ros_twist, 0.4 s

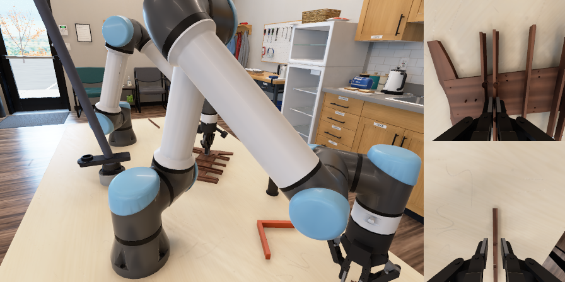R 473 -708 67, 0 0 -100, 41 -91 0, 22. L 435 61 49, -2 3 -100, -71 -70 -1, 3. Camera 39 -926 521, 36 85 -37, 92 -38 3

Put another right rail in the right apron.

right_twist: {linear: {x: 0.000, y: 0.000, z: 0.000}, angular: {x: 0.00, y: 0.00, z: 0.00}}
right_gripper: {position: 0.022}
left_twist: {linear: {x: 0.000, y: 0.000, z: -0.006}, angular: {x: 0.00, y: 0.00, z: 0.00}}
left_gripper: {position: 0.001}
